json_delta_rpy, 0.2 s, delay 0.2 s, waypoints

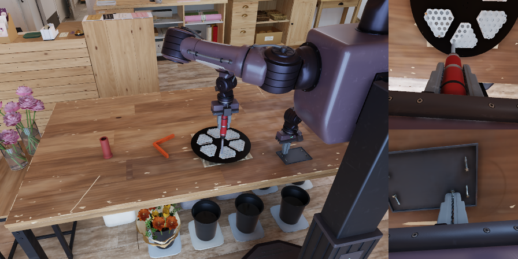R 410 -81 775, 0 1 -100, -7 100 1, 2. L 418 248 973, 0 0 -100, -1 -100 0, 29. Base. Camera -520 563 1644, 80 -16 -58, -20 -98 -1

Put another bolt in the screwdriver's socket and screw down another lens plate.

{"right": {"position": {"x": -0.2, "y": -0.3, "z": 0.1}, "rotation": {"roll": -0.4, "pitch": 0.0, "yaw": 0.7}, "grip": 0.00}, "left": {"position": {"x": -0.8, "y": 2.2, "z": -6.5}, "rotation": {"roll": -0.1, "pitch": 0.3, "yaw": 0.5}, "grip": 0.00}, "base": {"forward": 0.0, "left": -0.3, "turn_left": 0.0}}
